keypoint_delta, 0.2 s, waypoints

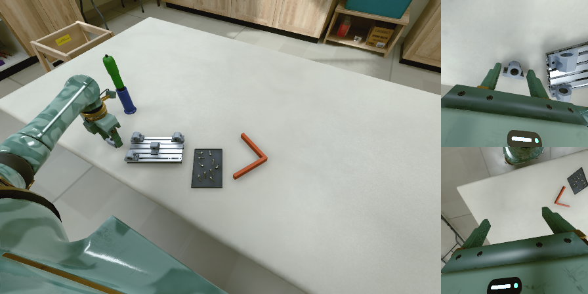R 309 136 94, 0 100 1, -87 0 50, 110. L -376 580 481, 0 100 -1, 87 -1 -49, 55. Base. Camera 603, 0 79 61, 100 0 0

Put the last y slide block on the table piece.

R500500500 L500511500499500500499499500
